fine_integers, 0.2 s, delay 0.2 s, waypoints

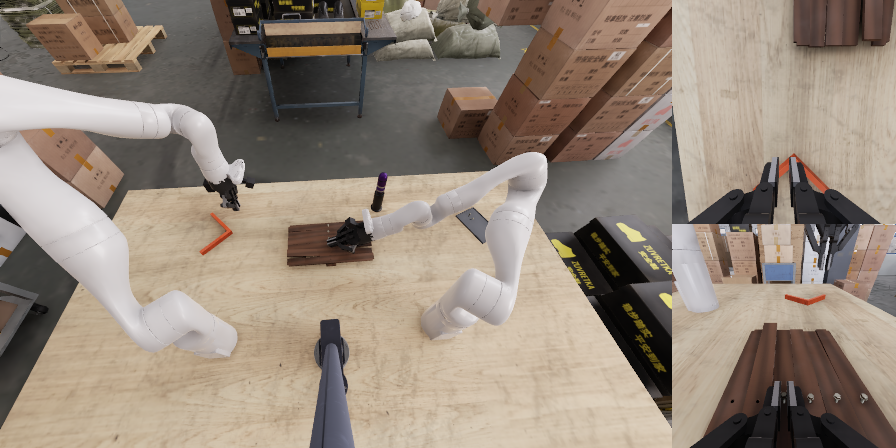R 355 -31 45, 0 90 -43, 100 0 0, 6. L 470 304 151, 0 0 -100, -100 0 0, 11. Camera -89 -5 814, 56 -4 -83, -7 -100 0
35469,-3122,4480,-15239,-15296,-9635,593,46962,30433,15070,22247,-22167,93,1079

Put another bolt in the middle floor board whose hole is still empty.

35439,-3123,4491,-15238,-15298,-9632,15,46935,30421,15029,22244,-22165,95,1079
